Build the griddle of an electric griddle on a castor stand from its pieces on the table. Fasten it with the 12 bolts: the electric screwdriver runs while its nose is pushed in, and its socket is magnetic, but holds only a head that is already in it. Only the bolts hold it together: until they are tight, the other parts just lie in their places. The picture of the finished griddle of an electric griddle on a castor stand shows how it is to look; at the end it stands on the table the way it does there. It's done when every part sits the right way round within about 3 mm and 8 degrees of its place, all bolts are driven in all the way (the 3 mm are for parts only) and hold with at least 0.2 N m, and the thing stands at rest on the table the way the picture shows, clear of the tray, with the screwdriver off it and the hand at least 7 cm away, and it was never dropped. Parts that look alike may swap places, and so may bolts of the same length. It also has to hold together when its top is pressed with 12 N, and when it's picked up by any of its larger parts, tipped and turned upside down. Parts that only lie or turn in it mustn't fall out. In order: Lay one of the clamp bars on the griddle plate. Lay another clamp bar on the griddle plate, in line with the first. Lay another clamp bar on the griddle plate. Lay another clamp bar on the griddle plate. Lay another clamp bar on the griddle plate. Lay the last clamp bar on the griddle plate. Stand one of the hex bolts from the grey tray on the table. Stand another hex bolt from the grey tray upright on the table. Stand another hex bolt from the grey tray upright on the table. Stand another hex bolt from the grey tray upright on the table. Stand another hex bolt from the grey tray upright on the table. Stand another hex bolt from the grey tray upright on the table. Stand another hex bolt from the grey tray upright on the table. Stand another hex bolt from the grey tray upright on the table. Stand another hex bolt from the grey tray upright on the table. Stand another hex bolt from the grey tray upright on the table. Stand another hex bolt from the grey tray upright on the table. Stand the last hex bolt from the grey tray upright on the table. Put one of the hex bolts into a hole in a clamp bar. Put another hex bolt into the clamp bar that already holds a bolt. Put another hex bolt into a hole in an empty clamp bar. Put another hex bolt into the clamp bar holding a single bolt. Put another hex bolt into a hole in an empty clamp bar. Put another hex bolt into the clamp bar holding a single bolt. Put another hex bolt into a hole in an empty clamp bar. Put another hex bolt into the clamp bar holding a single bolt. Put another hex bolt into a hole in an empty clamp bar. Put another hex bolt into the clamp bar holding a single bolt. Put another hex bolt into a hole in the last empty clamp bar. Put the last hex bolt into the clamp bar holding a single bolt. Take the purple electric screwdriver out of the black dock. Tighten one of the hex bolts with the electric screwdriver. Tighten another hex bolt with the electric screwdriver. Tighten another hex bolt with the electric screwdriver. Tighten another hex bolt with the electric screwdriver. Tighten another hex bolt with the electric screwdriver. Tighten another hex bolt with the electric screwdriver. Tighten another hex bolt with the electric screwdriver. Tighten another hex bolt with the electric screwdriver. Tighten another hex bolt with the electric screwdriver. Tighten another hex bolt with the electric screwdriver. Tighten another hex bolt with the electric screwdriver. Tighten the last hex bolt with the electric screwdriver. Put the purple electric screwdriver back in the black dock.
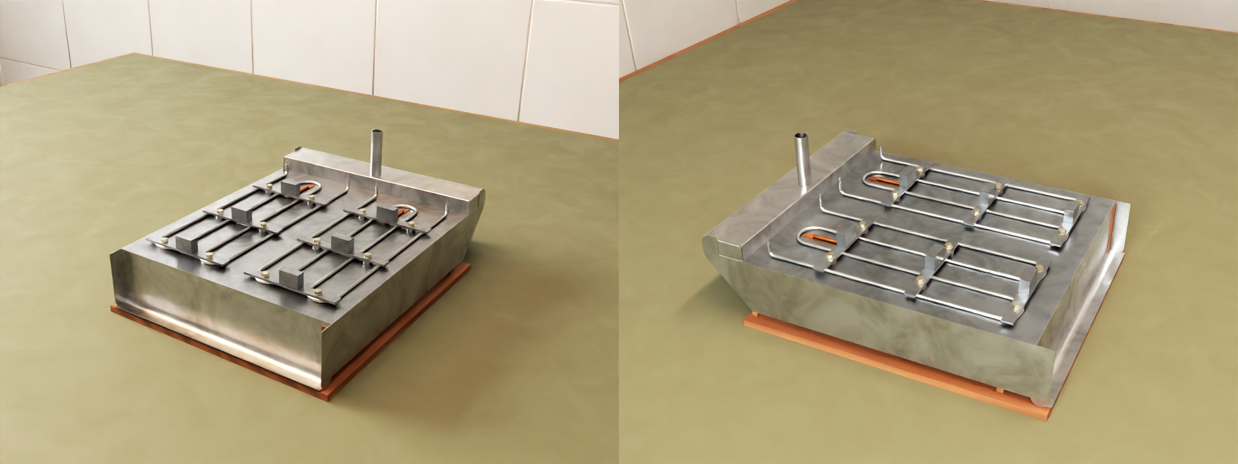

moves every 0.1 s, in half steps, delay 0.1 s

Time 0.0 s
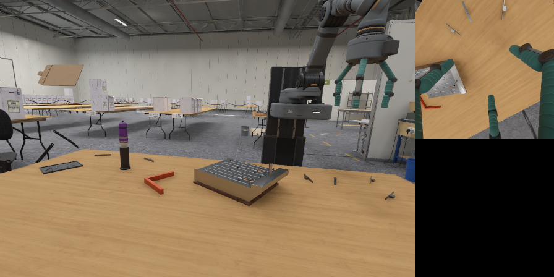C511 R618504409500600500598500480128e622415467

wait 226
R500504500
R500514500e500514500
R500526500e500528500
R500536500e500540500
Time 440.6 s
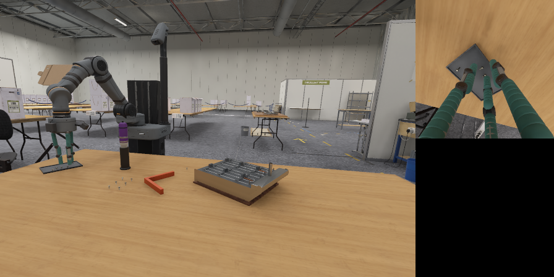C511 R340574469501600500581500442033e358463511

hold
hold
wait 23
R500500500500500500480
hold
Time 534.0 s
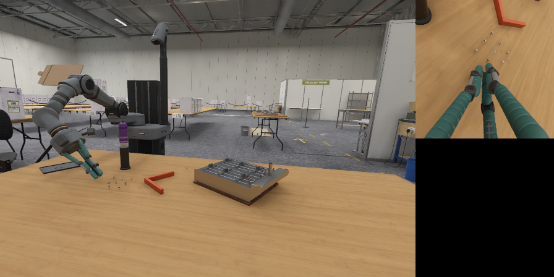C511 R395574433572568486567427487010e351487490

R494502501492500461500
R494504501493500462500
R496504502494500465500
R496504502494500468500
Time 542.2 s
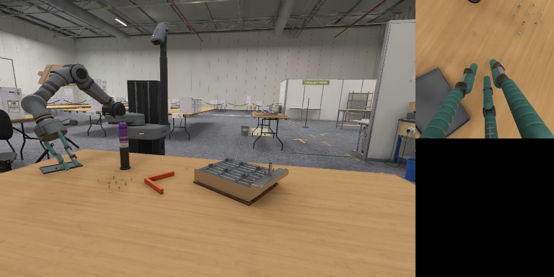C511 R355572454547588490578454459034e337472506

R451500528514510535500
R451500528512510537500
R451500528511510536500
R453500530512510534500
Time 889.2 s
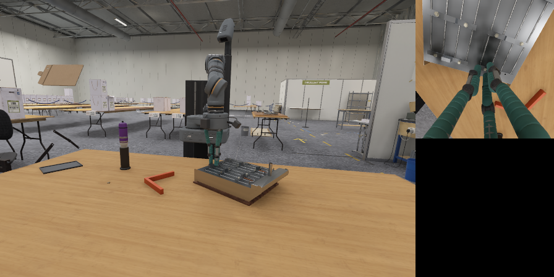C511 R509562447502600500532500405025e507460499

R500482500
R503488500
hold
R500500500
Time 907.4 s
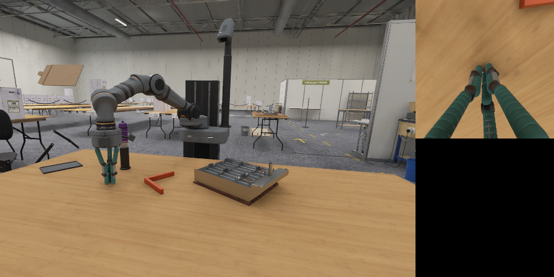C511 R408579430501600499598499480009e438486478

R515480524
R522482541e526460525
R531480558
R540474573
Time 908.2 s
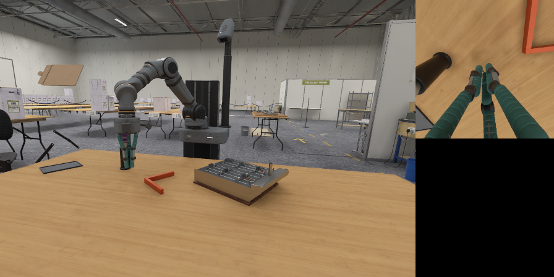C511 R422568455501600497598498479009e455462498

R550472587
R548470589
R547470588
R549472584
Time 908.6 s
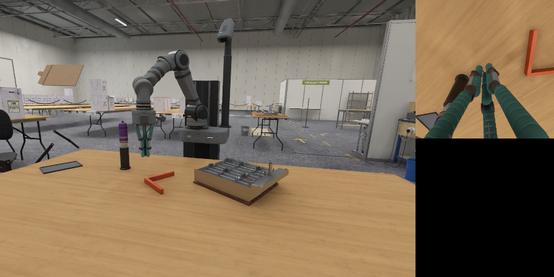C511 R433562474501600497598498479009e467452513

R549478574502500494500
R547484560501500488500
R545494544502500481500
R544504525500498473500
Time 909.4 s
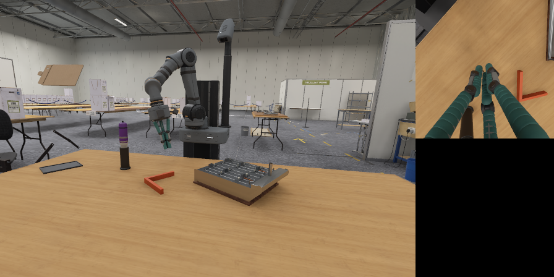C511 R453560490530595493593469481009e464450520

R540520490492500461500
R540518490492500461500
R541518488493500462500
R541518488492500464500
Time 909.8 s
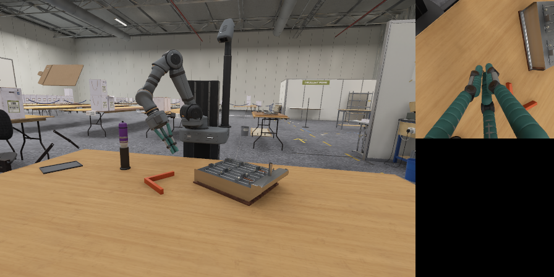C511 R462564487557582488580442484009e446457513

R543520490490500463500e427554468
R542520491492500461500
R543520490493500462500
R543520490492500464500
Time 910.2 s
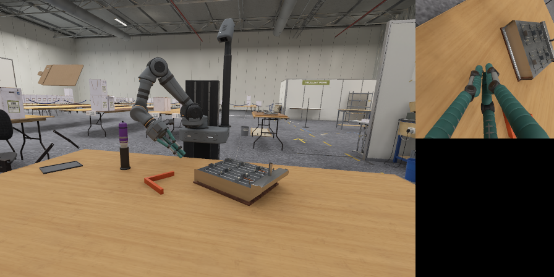C511 R470568485575564485563423488009e434466507

R543520490494500465500
R540518490494500468500
R534516491494500471500
R528514493495502476500
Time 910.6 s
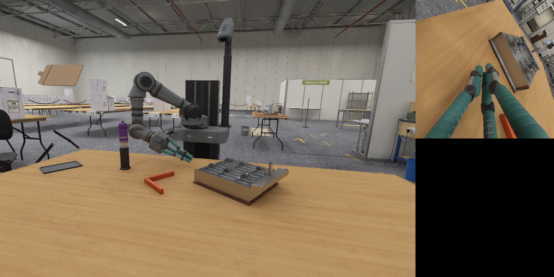C511 R480573483591537483537407493009e418489498

R521514496496502485500
R511514498499500492500
R506512499500500497500
R501510498
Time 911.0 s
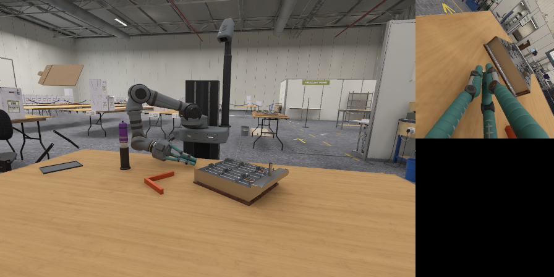C511 R484576482595526482526404495009e416498496

hold
R498502499500500500500
hold
hold
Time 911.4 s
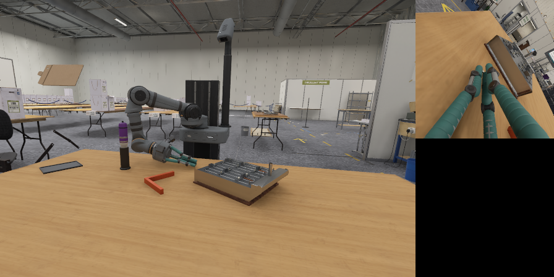C511 R484577482595526481526404495009e416499496

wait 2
R500502500
R500504500
R500504500
hold
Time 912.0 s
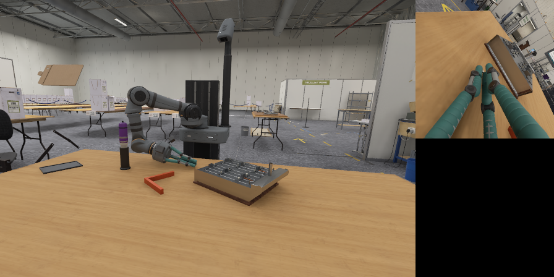C511 R484578482595526481526404495009e415499496

R499502502
R499504502
R500504500
hold
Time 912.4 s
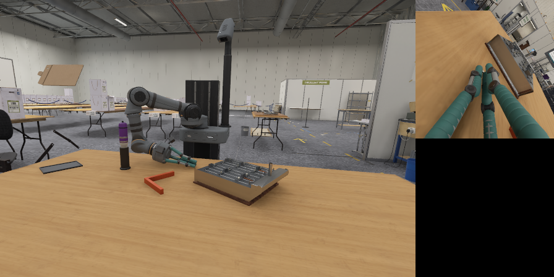C511 R484578482595526481526404495009e415500496

R502502501
R500504500
R500504500
R500500500
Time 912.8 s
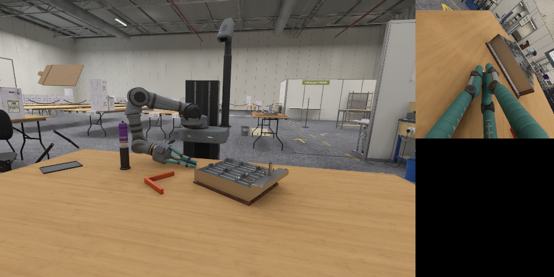C511 R484579482595526481525403495009e415501496

hold
hold
hold
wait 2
R500500500500500500504
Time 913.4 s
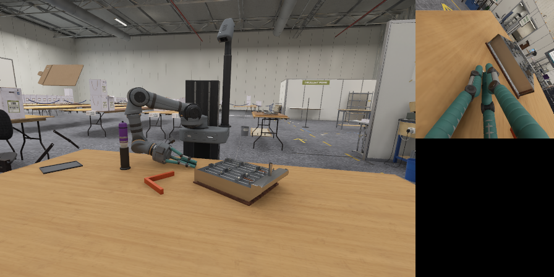C511 R484578482595526481526404495009e415500496

hold
hold
hold
hold
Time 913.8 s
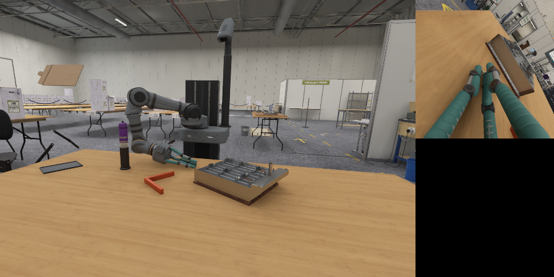C511 R484579482595526481526404495013e415500496

R494498501
R490496503
R488494503
R486490502500500500520
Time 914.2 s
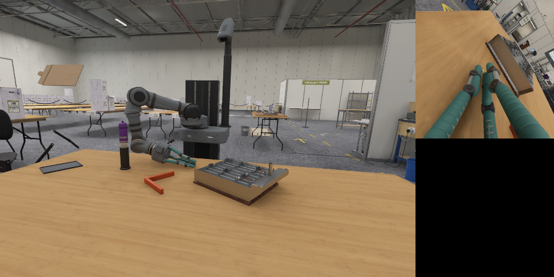C511 R483578482595526481526404495013e414499497

R486484502
R489482502
R493486502
R494490501
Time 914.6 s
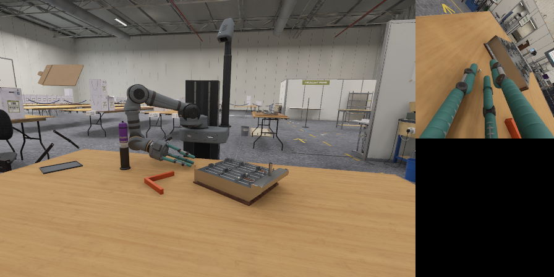C511 R480574483595527481526404495033e414496498

hold
hold
hold
hold
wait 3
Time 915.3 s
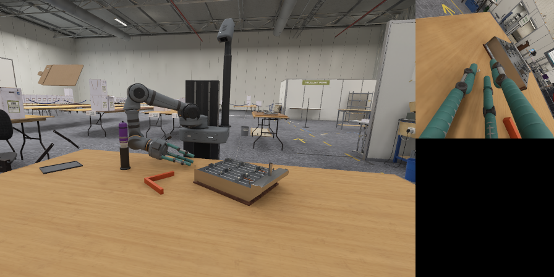C511 R480574483595526481526404495033e414496499

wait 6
R500500500500500503500
R502498501501500506500
R503498500502500511500
R503498500503500520500
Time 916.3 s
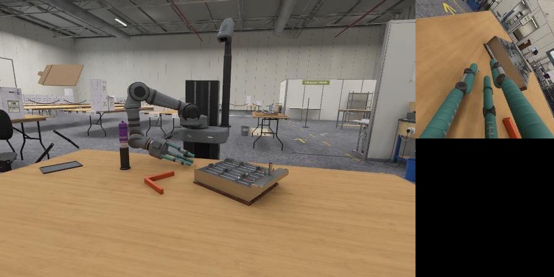C511 R480574483593531481530405494033e416492499

R503498500505500526500
R506498499507500530500
R506496499508500533500
R506496499506498535500
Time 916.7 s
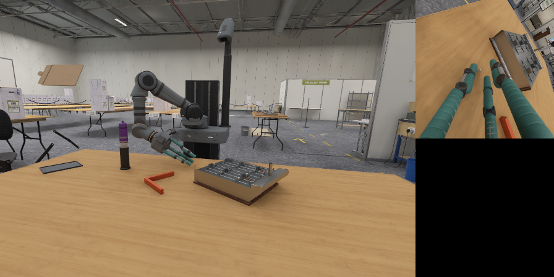C511 R481573482584552483551415489033e428477501

R506498499506498535500
R506498499506500535500
R507498498506500535500
R507498498508500536500e606454519
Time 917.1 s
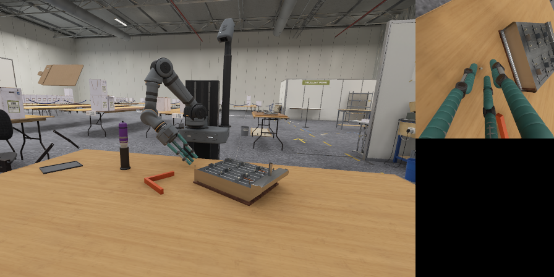C511 R482572482567573486572432486033e448463504

R507498498508500536500
R508498499508500536500e606468525
R507498500506498535500
R506500499506498535500e596480525
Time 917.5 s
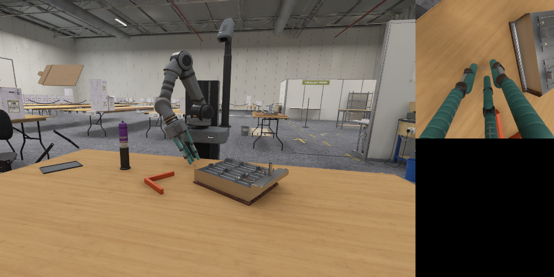C511 R484572482544589491587455482033e471455509

R506500499508500536500
R507500500508500536500e586490525
R506500499506500535500
R507498498508500533500
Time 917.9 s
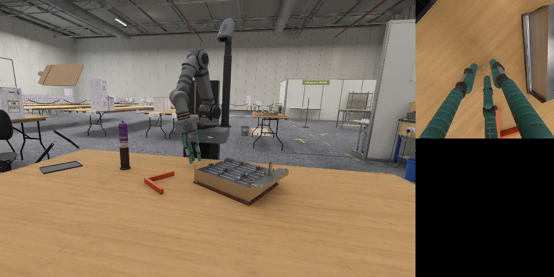C511 R485572482519598496596480481033e490452515

R507498498507500528500
R504500498503502522500
R503504500504502515500
R503506500503500510500
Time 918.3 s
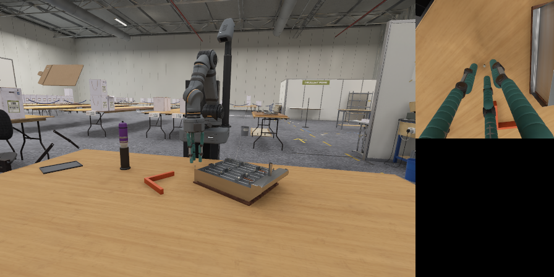C511 R486572482503600499598497480033e497452516

R501506498
R500504500
hold
R499502502
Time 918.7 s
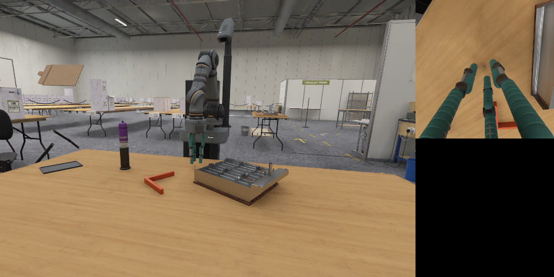C511 R487573482500600500598500480033e499452515

hold
hold
R500500500
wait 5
R500500500500500500481
R500502500
R498506499
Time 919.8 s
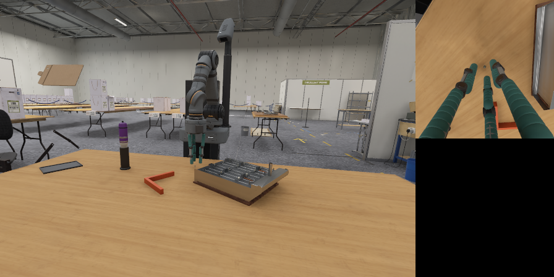C511 R487573482500600500598500480027e499452515

R498510499497500500500
R498512499
R498512499
R498514499
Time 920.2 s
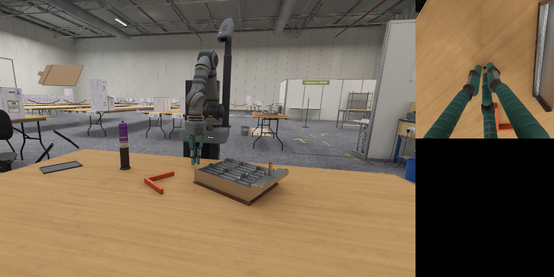C511 R486576482500600499598500480014e498453513

R500514500
R502510501
R501506498
hold
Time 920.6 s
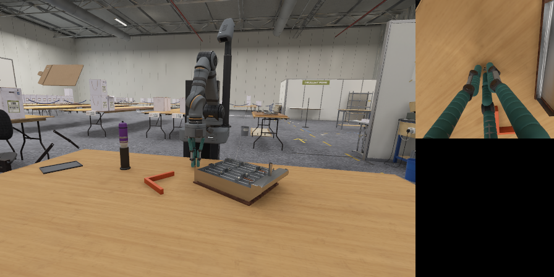C511 R486578481500600499598500480014e497454511

hold
hold
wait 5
R500500500500500500485
hold
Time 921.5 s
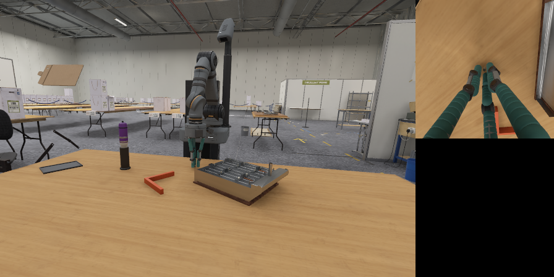C511 R486578481500600499598500480013e497454511

hold
hold
hold
hold
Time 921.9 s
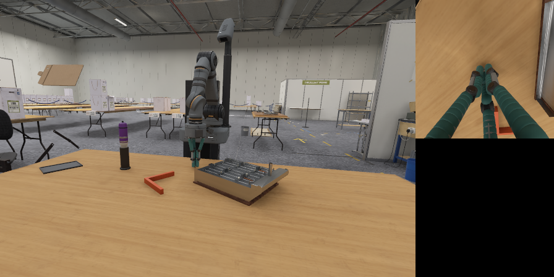C511 R486578481500600499598500480006e497454511

hold
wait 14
R499494502
R499486502
R500478500
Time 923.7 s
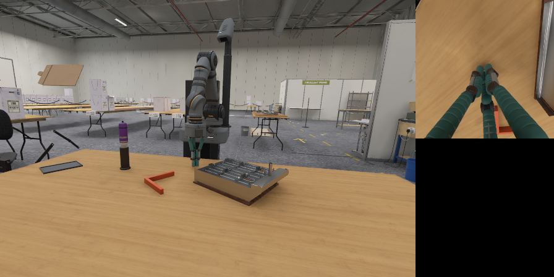C511 R486577482500600499598499480006e498454513

R500472500
R500462500
R500454500
R502448494
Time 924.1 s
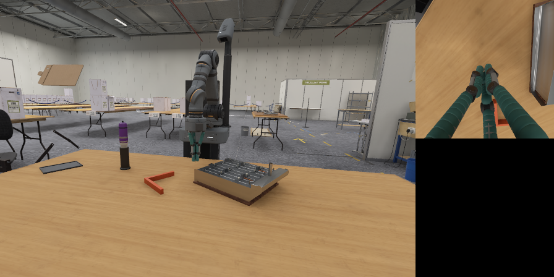C511 R486568481500600499598500480006e500451519

R504448485
R508458469
R514472451
R520488430
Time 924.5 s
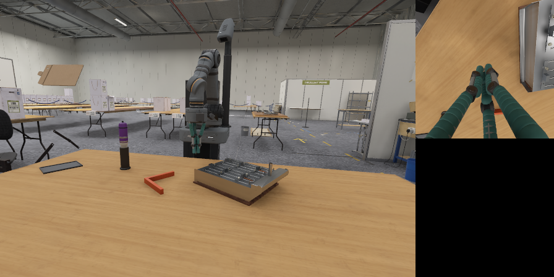C511 R488559475500600499598500480006e502450521

R524498415
R527500408
R529500404498500499500
R529500404
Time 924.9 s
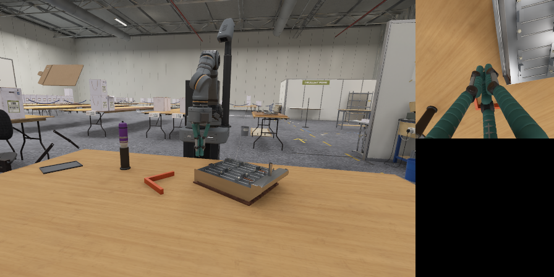C511 R494558456500600501598500480006e501455506

R526500409498500499500
R520502423
R517502440
R512504461
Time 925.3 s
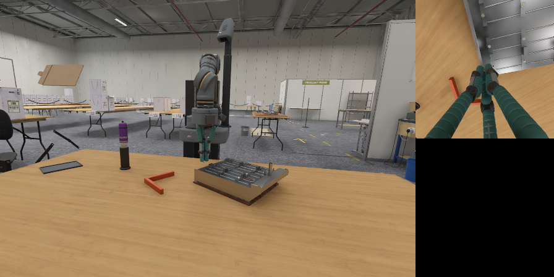C511 R498559439500600501598500480006e502462493

R507508478
R503510490
R501508496
hold
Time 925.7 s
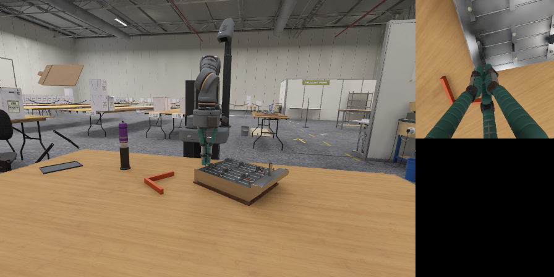C511 R499560436500600500598500480006e502464490

hold
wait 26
R502500501
R502500504498500499500
R504500505
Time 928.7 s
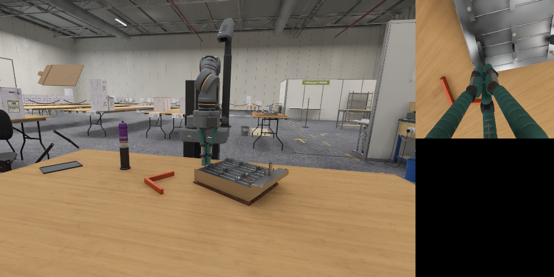C511 R499560436501600500598499480006e502464491

R505500506496500499500
R505502504
R503506502
R500508500
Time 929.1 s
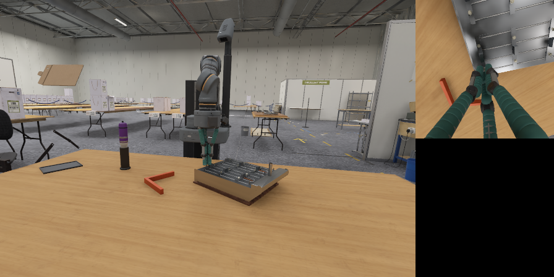C511 R500561437501600497598499480006e502463493

R500508500
hold
hold
hold
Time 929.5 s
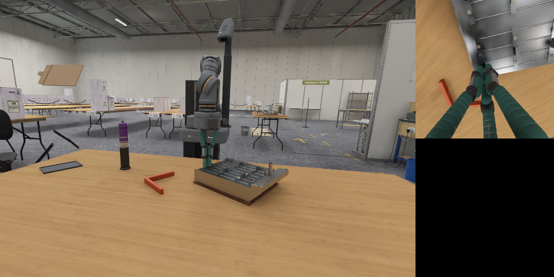C511 R500562437501600498598499480006e502463492

hold
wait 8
R497500500500500503500
hold
hold
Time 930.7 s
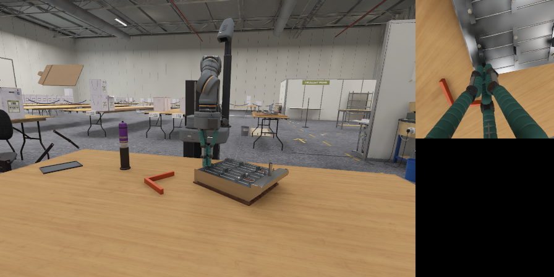C511 R500562437500600498598500480006e503463492

hold
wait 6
R502500501500500497500
R503500500499500494500
hold
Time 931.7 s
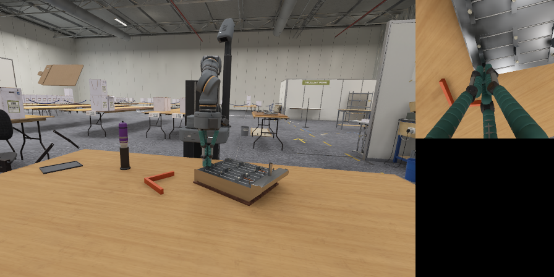C511 R500562437501600498598499480006e503463492

hold
hold
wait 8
R499500502500500503500
R499500502502500504500
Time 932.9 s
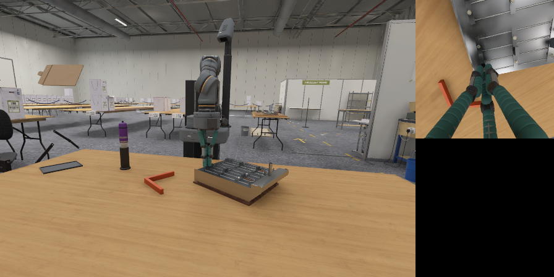C511 R500562437502600497598498480006e502463492

hold
hold
hold
hold
hold
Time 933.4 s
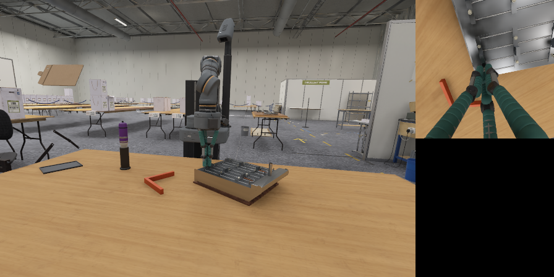C511 R500562437500600498598499480006e503463492

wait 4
R500500500498500499500
R501500498496500499500
hold
R500500500
hold
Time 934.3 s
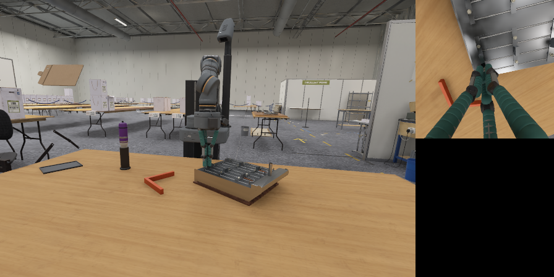C511 R500562437501600496598499480006e503463493

hold
R500500500
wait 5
R500502500
R500506500e504508501
R500510500
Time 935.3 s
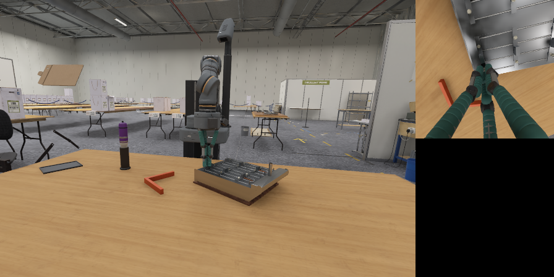C511 R500563437501600496598498480006e503463493

R500500500
hold
hold
hold
